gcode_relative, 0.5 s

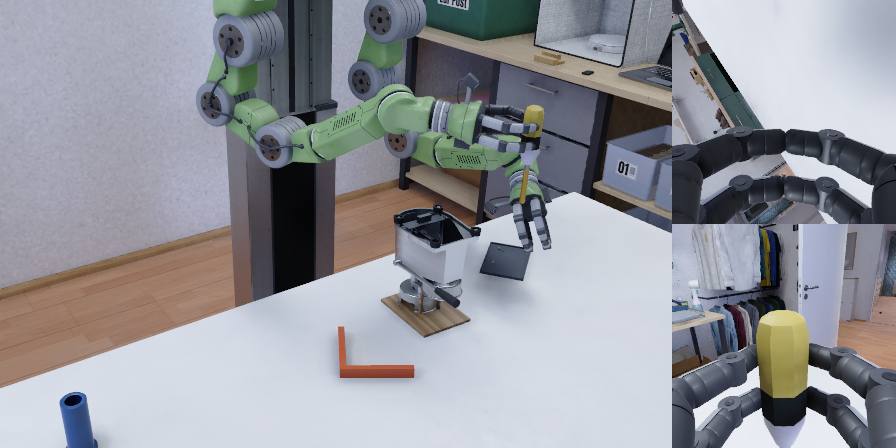R 622 89 1138, 79 62 -7, 62 -79 0, 26, tips 19 -21 146, 18 21 145, -18 21 146, -18 -22 146. L 628 147 885, 74 -50 -45, -10 58 -81, 0, tips 18 6 129, 18 -5 129, -18 -7 130, -18 7 130. Base. Camera 1478 -949 1597, -73 52 -45, 57 82 1

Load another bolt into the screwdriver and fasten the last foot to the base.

T1 G91 G1 X0.0 Y0.0 Z0.0 A0.0 B0.0 C0.0 S11.2
T2 G91 G1 X0.9 Y-25.1 Z23.0 A14.9 B-22.3 C-21.5 S0.0
